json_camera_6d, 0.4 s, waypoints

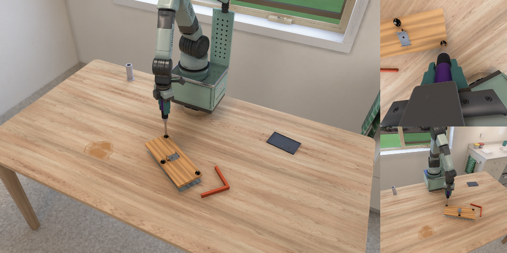R -116 -79 1504, -1 75 66, -56 -55 62, 30. Camera 1160, 1 -75 -66
{"arm": {"position": [-0.116, -0.079, 1.504], "rotation": [-0.830, 0.360, -0.426, -0.557, -0.553, 0.619], "gripper": 0.030}}

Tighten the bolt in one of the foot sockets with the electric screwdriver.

{"arm": {"position": [-0.116, -0.086, 1.499], "rotation": [-0.830, 0.358, -0.427, -0.557, -0.555, 0.618], "gripper": 0.000}}
